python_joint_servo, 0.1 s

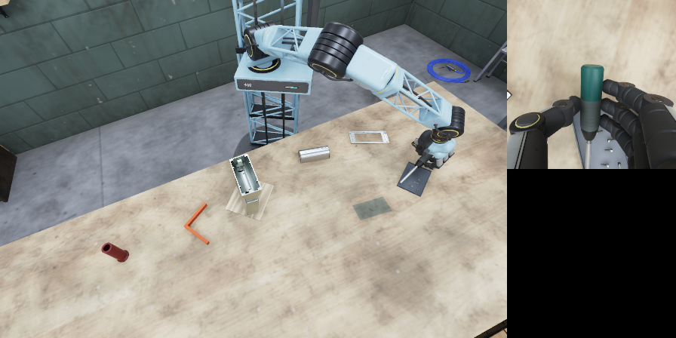R joints -35 66 47 82 -33 43 33, 347 751 69, -26 22 -94, 64 77 0, 25, tips 0 -26 176, 30 22 178, 0 22 178, -30 23 178. Torso joints 508. Base. Camera 1110 251 970, -53 -20 -82, -21 97 -10
arm.servo_j([-0.603, 1.148, 0.825, 1.440, -0.585, 0.749, 0.568])
arm.gripper.move(0.025)
arm.move_thumb(0.000, -0.026, 0.176)
arm.move_index(0.030, 0.022, 0.178)
arm.move_middle(0.000, 0.022, 0.178)
arm.move_ring(-0.030, 0.023, 0.178)
torso.move(0.508)
base.move(0.000, 0.000, 0.000)

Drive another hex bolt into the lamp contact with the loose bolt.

arm.servo_j([-0.599, 1.148, 0.825, 1.441, -0.584, 0.750, 0.567])
arm.gripper.move(0.010)
arm.move_thumb(0.000, -0.002, 0.167)
arm.move_index(0.030, 0.009, 0.174)
arm.move_middle(0.000, 0.008, 0.173)
arm.move_ring(-0.030, 0.009, 0.174)
